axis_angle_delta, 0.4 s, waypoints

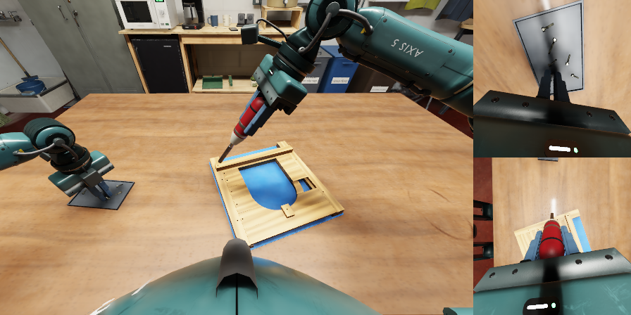R 431 -24 238, -1 51 -86, 97 20 10, 34. L 399 379 19, 0 0 -100, 86 -52 0, 8. Base. Head 0 44. Camera 112 0 444, 72 0 -69, 0 -100 0

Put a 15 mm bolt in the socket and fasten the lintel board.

right position: 0.0 0.0 0.1; rotation: 0.99 -0.15 0.07 0.1; gripper: 0.0
left position: 0.1 0.0 -0.5; gripper: 0.9
